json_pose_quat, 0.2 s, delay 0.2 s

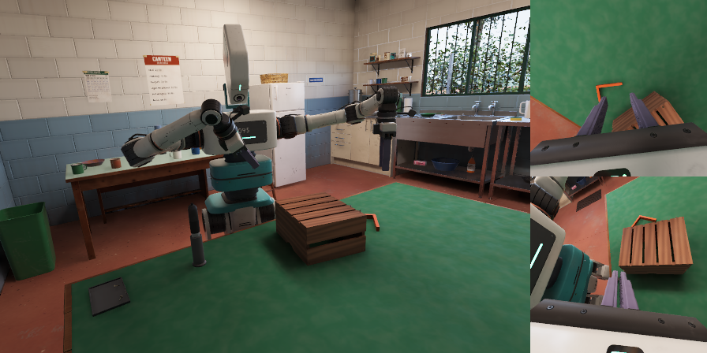R 376 -29 322, -36 57 -74, 90 0 -44, 6. L 459 460 269, 0 0 -100, 86 -50 0, 53. Base. Camera 1371 -314 555, -92 30 -26, 32 95 -5
{"right": {"position": [0.376, -0.029, 0.322], "rotation": [0.357, -0.706, -0.609, -0.052], "gripper": 0.006}, "left": {"position": [0.459, 0.460, 0.269], "rotation": [0.000, -0.867, -0.499, 0.000], "gripper": 0.053}, "base": [0.000, 0.000, 0.000]}

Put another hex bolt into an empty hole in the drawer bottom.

{"right": {"position": [0.359, 0.074, 0.323], "rotation": [0.415, -0.632, -0.645, -0.108], "gripper": 0.000}}
